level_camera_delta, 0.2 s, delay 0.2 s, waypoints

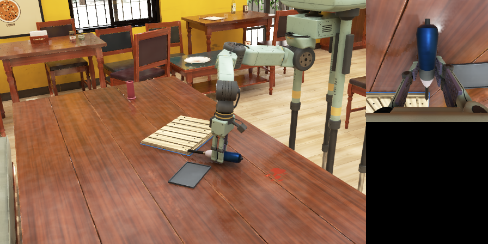R 104 655 1232, -9 100 4, -52 -1 -85, 37. Base. Camera 690, -2 39 92, 100 5 0

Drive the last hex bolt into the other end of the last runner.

R496500502500500499483 B500500500
